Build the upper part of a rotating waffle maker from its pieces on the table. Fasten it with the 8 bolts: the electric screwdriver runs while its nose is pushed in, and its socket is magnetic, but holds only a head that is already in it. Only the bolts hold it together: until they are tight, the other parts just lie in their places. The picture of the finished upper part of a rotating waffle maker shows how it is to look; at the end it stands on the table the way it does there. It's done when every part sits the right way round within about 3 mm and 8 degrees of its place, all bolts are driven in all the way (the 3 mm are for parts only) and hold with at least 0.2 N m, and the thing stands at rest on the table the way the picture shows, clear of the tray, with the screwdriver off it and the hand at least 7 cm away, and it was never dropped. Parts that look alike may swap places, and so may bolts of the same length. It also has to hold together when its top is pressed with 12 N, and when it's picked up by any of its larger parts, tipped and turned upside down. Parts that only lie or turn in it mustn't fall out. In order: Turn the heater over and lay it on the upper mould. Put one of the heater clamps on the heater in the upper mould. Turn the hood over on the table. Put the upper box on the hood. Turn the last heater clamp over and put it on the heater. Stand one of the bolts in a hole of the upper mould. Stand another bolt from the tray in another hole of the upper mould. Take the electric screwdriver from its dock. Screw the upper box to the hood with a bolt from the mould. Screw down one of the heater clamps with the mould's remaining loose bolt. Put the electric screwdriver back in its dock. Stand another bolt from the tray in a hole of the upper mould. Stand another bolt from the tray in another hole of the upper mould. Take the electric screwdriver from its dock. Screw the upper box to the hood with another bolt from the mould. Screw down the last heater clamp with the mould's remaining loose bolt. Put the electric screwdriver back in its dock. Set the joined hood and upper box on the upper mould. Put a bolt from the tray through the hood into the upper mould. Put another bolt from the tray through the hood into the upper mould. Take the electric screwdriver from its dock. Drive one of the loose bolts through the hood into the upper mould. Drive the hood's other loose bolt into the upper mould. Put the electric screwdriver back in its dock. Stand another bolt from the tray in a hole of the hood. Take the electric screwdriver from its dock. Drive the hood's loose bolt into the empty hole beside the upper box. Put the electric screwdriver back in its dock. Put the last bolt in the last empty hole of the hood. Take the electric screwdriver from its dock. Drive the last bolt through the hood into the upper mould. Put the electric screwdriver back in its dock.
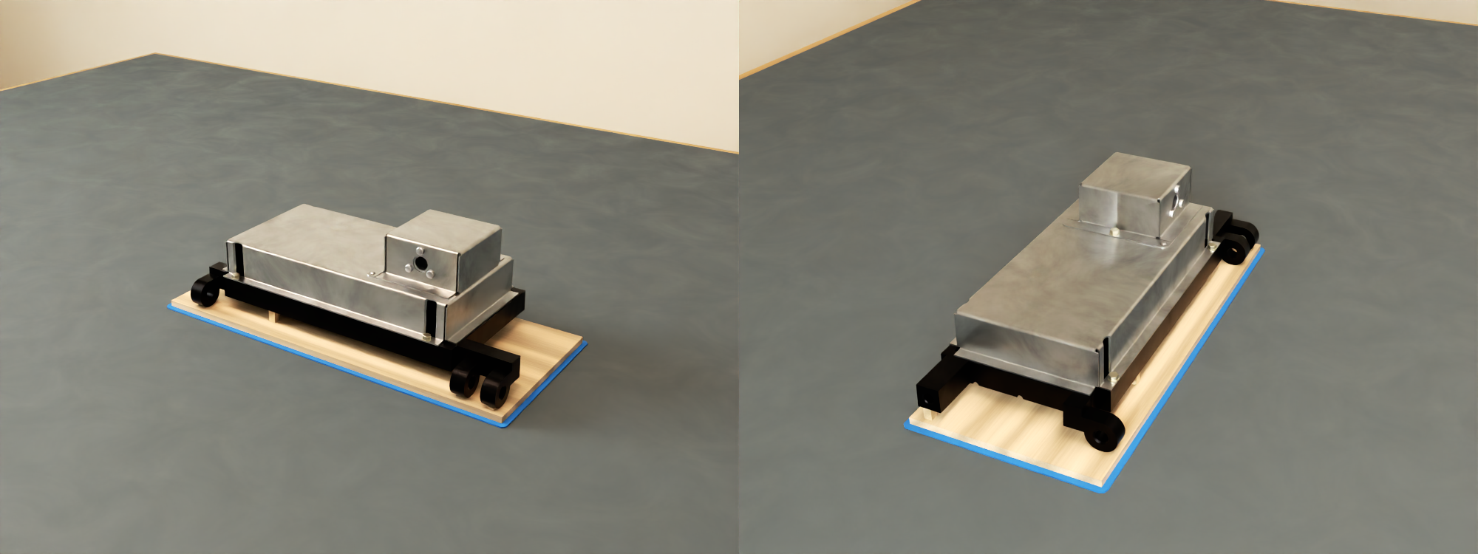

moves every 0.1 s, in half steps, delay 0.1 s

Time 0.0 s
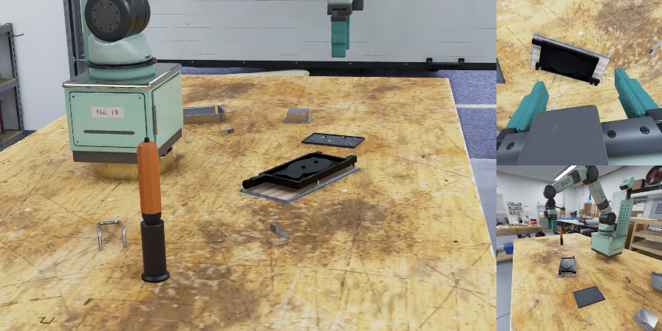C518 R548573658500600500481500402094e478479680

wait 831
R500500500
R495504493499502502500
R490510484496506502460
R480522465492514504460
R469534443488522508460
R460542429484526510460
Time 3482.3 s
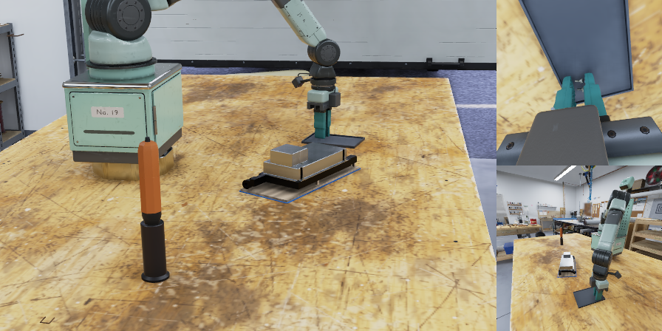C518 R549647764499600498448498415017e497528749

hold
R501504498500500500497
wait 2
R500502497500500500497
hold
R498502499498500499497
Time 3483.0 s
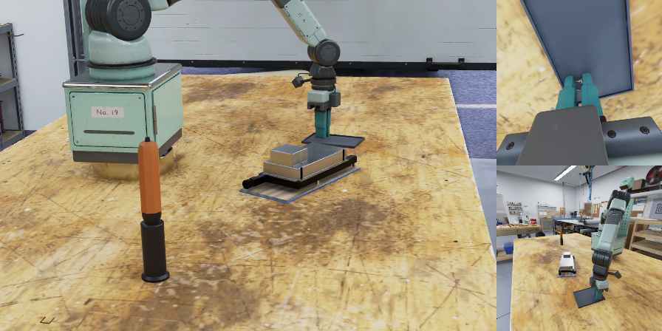C518 R549647764499600499448499415011e497528749

hold
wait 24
R498500499
R500496500
R500490500502500501500
R502486501503500500500
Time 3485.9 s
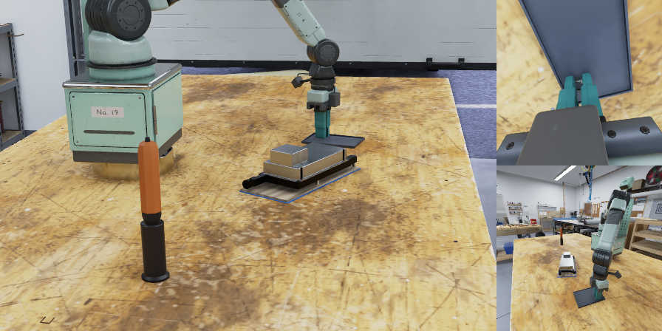C518 R549647764500600498448498415011e497527749

R501492498504498498500
hold
R500502500
hold
R500502500
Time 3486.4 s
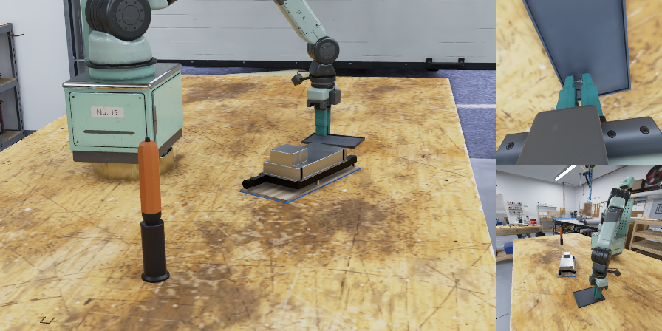C518 R549646764500600501448501414011e497526748

hold
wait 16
R500502500
R500504500
R500506500
hold
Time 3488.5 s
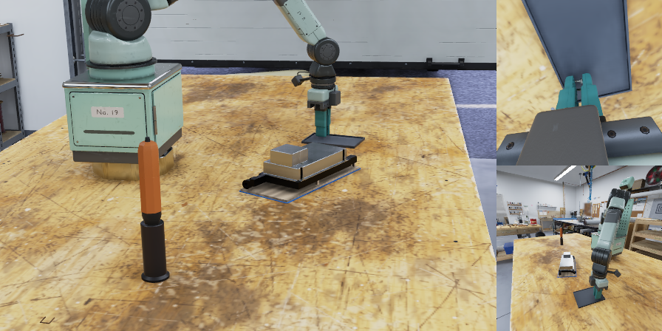C518 R549647764500600501448501414011e498526748

R500504500
R500504500
R500506500
R500504500
hold
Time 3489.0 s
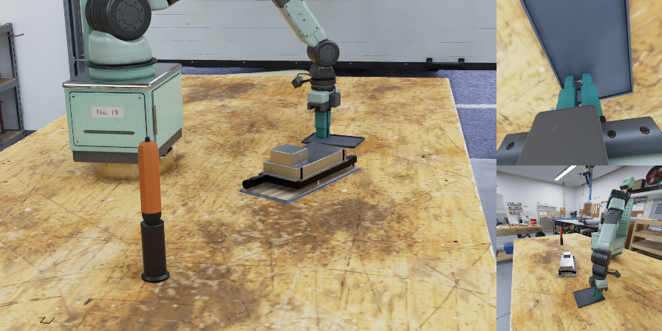C518 R549647764500600501448501414011e498527748

R500500500
hold
hold
hold
hold
hold
hold
hold
hold
hold
hold
hold
hold
hold
hold
hold
hold
hold
hold
hold
hold
hold
hold
hold
hold
hold
hold
hold
hold
R500500500500500500506
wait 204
R500494500
R500486500
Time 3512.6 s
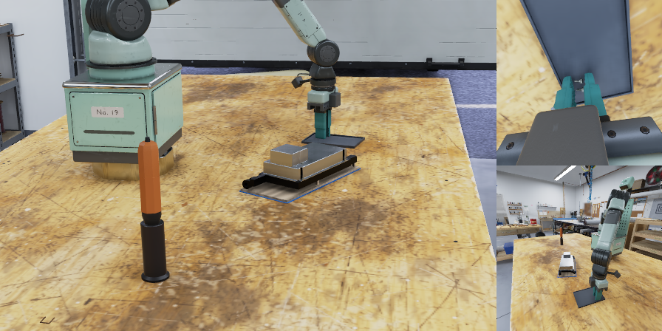C518 R549647764500600501448501414017e498527748

R502482501500502500500
R502486501500504500500
R499494502
R499502502
R500504500
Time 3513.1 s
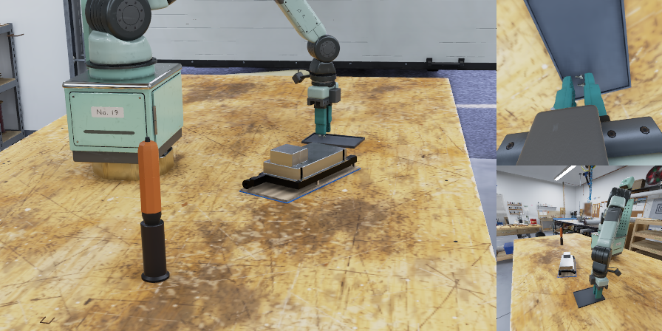C518 R549644764500600501447501415017e497525748

hold
hold
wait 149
R500502500497498500500
R500504500
R500506500497498500500
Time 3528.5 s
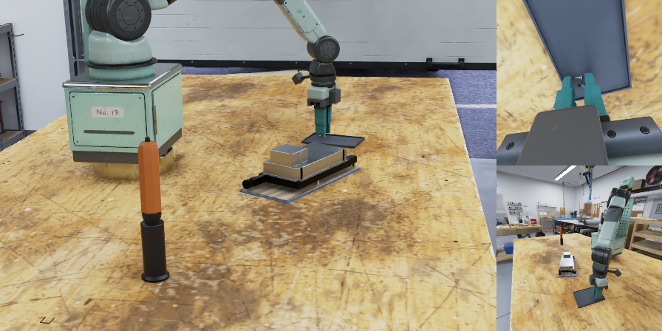C518 R549645764500600499448500415017e497526749

R500508497
R498508499
R498506499
R500506500
R500506500
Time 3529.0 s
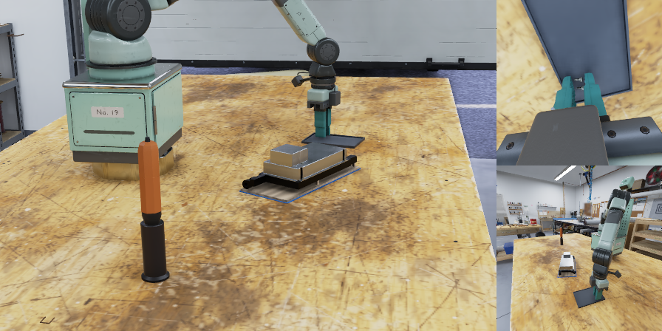C518 R549647764500600499448499415017e497527749

hold
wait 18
R500500500500500500497
hold
hold
R500500500500500500497
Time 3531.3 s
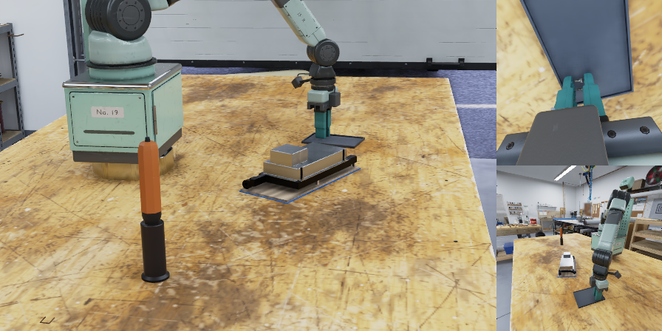C518 R549647764500600499448499415014e497528749

hold
R500500500500500500497
hold
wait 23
R500498500
R500494500
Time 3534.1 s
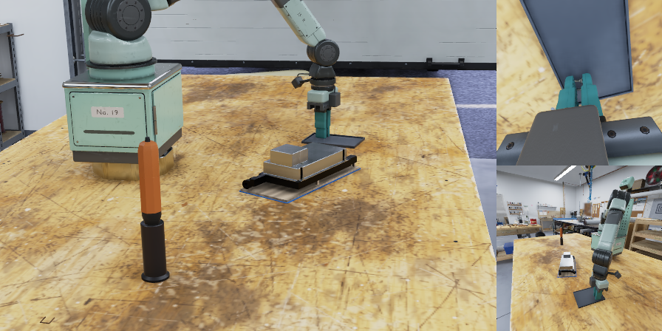C518 R549647764500600499448499415011e497528749

R500492500
R498490499
R498492499
R498496499503498500500
hold
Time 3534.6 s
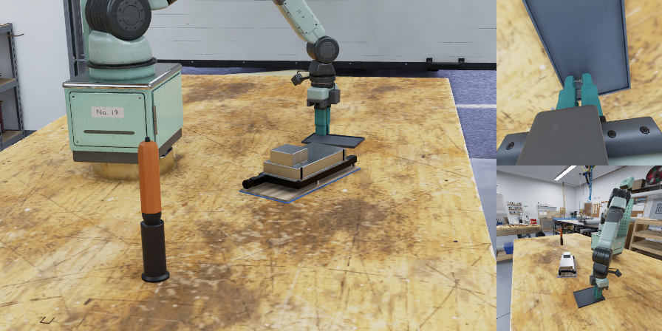C518 R549645764500600500449500414011e497526748

R500502500500500500500
hold
hold
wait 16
R500502500
R500504500
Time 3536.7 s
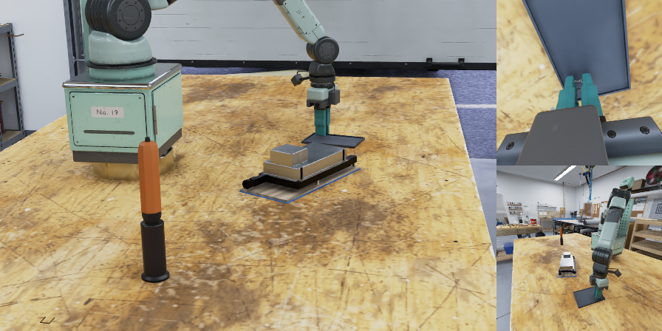C518 R549646764500600499448500414011e497526749

R500506500
R502506501
R502506501
R500506500
R498504499
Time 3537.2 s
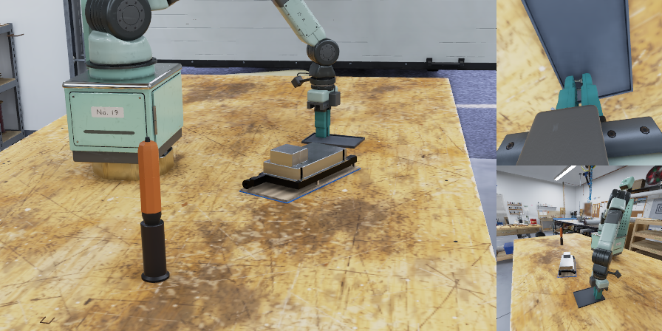C518 R549647764500600499448500414011e497527749

R497504500
hold
R500500500
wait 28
R500500500500500500506
hold
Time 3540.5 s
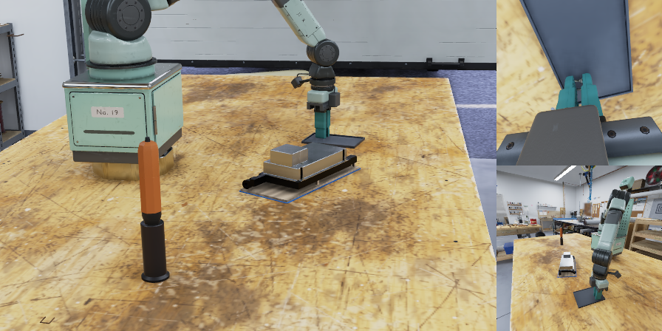C518 R549647764500600499448500414015e497527749

hold
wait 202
R500494500
R500488500
R500484500
R501486498502502501500
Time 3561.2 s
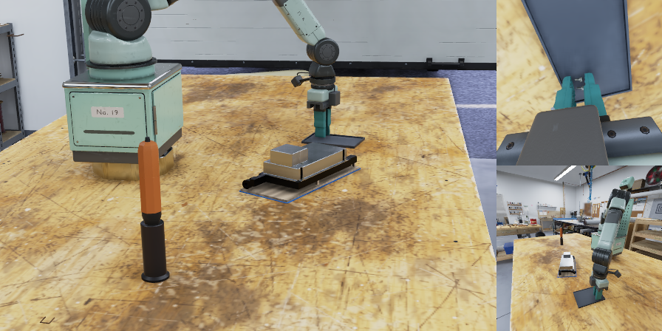C518 R549645764500600499448500414017e497526748

hold
R503500500
R500504503
hold
hold
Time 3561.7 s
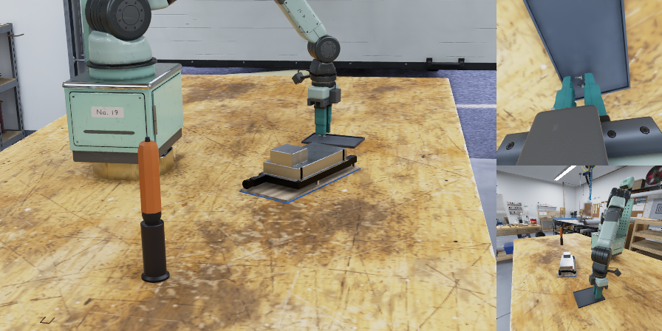C518 R549645764500600500448500415017e497525748

hold
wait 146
R498502499498498499500
R498506499
R500506500497498500500
R500506500
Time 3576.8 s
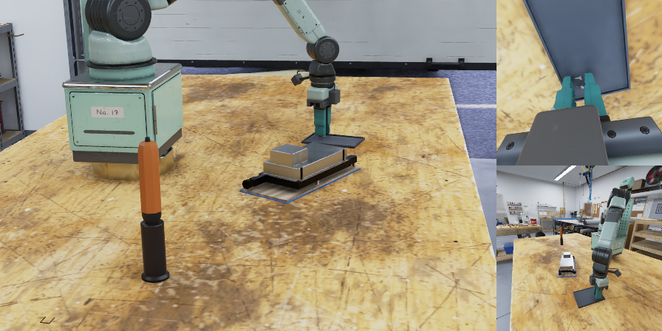C518 R549646764500600499449499414017e497526749

R500506500
R498508499
R500506500
R500506500
hold
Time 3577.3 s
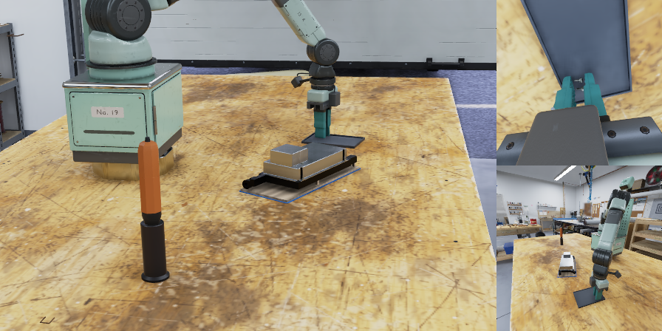C518 R549647764500600498449499414017e497528749

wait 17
R500500500500500500497
hold
hold
R500500500500500500497
hold
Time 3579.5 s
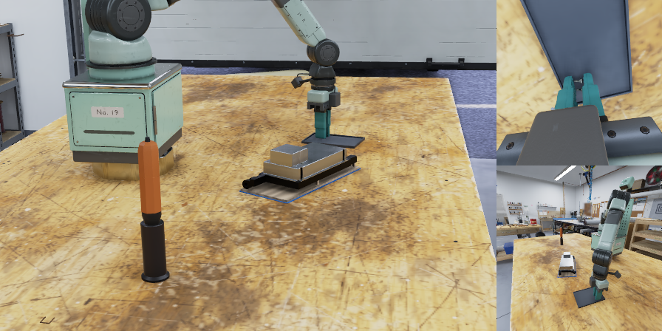C518 R549647764500600499449499414011e497528749

R500500500500500500497
hold
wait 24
R500496500
R500492500
R500488500501500498500
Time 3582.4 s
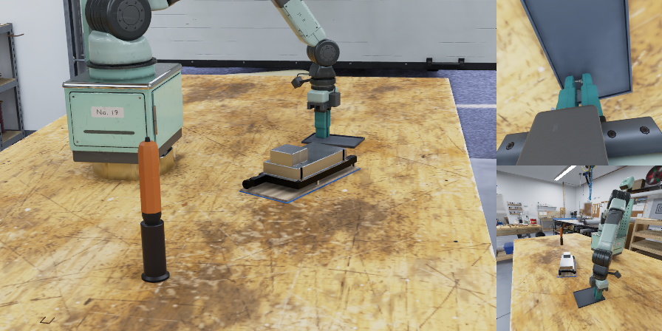C518 R549647764500600499449499414011e497527749

R500492500
R500498500503500500500
hold
hold
hold
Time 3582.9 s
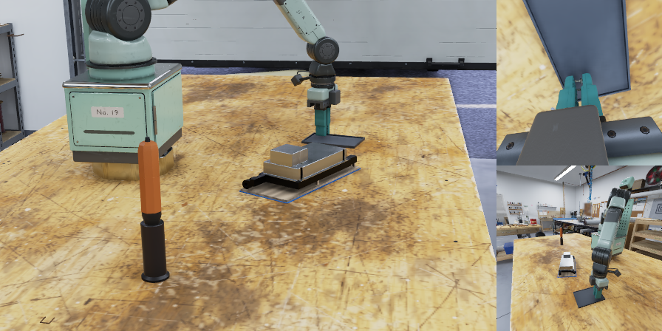C518 R549646764501600500449500414011e497526748

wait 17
R500502500
R500504500
R500506500
R500506500
hold
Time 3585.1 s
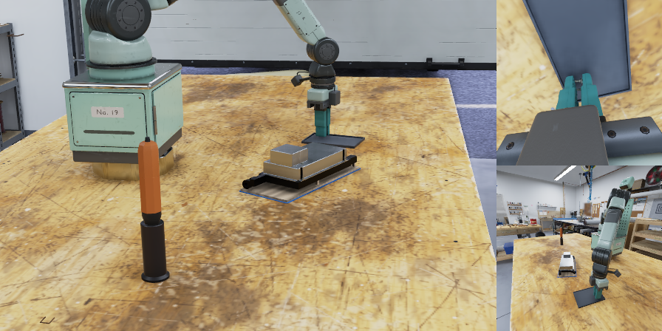C518 R549647764501600500449500414011e497526748

R499504502
R499504502
R500504500
R500504500
hold
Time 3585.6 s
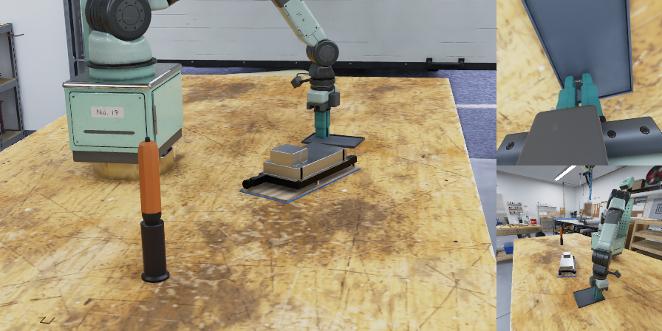C518 R549647764501600500449500414011e498527748

R500500500
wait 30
R500500500500500500506
hold
hold
hold
hold
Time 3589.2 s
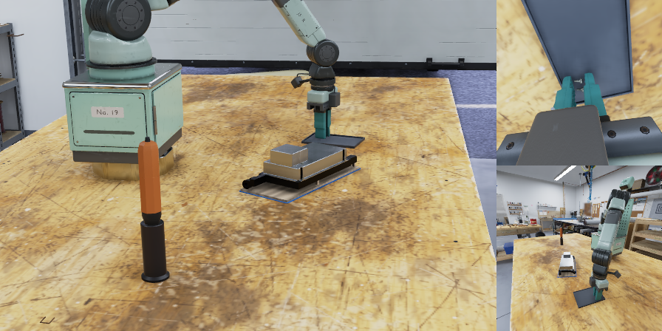C518 R549647764501600500449500414017e498527748

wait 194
R500498500
R500492500
R500486500500502500500
R500484500
R500486500500502500500
R500494500500502500500
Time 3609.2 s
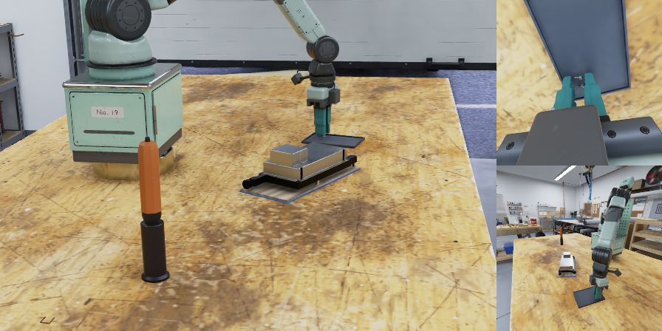C518 R549644764501600500448501415017e497525748

R500502500
hold
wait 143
R500500500499500502500
R502502501497498503500
R500506503495498503500
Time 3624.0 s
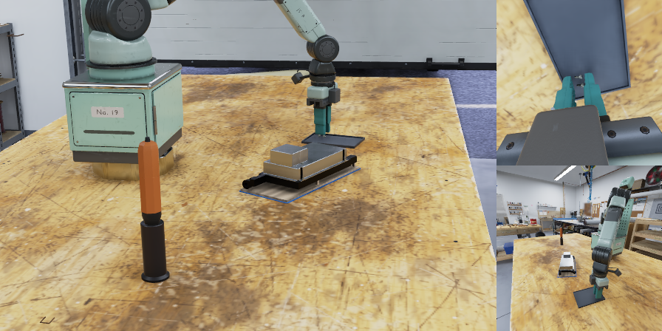C518 R549645764500600500447500415017e497526748

R500508500496498502500
R498508499
R501508498
R500510500
R500508500
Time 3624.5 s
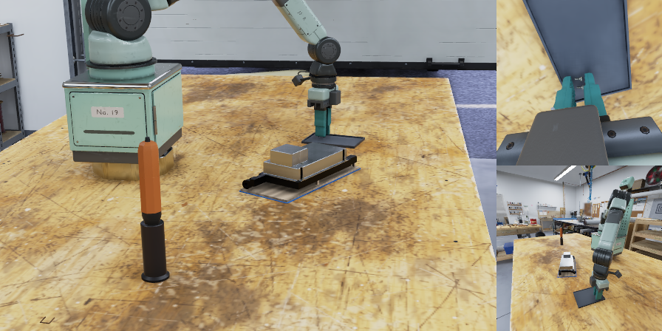C518 R549647764499600498449497414017e497528749

R500506500
R500504500
hold
hold
hold
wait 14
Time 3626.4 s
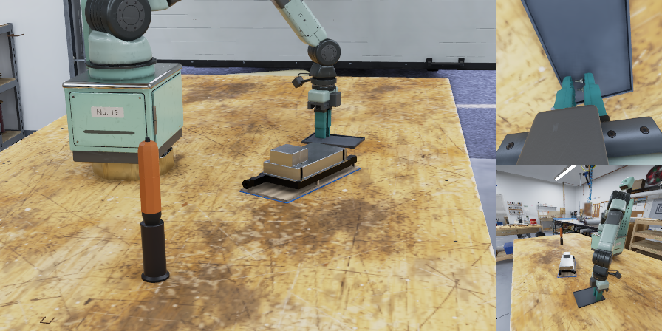C518 R549647764499600498449497414017e497529749

hold
hold
R500502500
hold
R500500500
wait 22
R500502500
hold
R501504498501500498500
hold
hold
R501504498500500500500
hold
hold
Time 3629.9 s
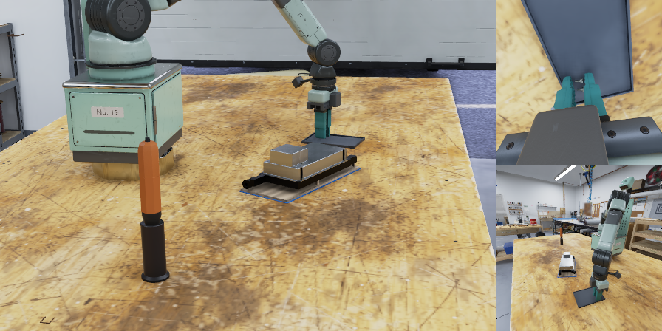C518 R549647764499600499449498414017e498528749

hold
hold
hold
hold
hold
hold
hold
hold
hold
hold
hold
hold
hold
hold
hold
R500502500500500500500
R500500500
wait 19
R500502500
R500504500
R501504498498500499500
hold
hold
hold
hold
hold
R501504498500500500497
hold
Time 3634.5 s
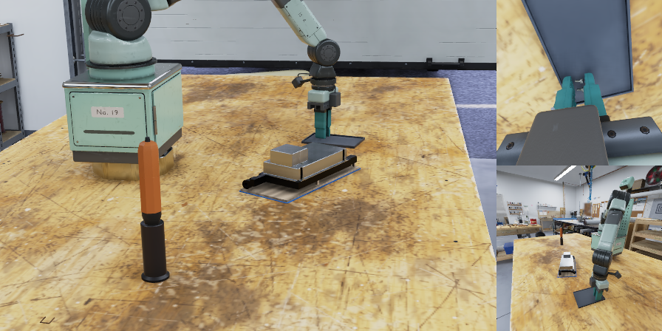C518 R549647764499600499449498414016e497528749

hold
R498504499498500499497
hold
R498504499500500500497
hold
